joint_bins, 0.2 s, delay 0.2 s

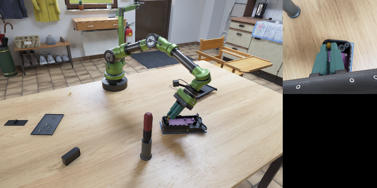R joints 14 61 -24 53 -43 102 -95, 420 -320 86, -47 -35 -81, -59 81 0, 9. Camera 453 -982 584, -22 83 -52, 96 28 3

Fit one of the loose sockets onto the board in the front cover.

128 128 128 129 129 127 129 0
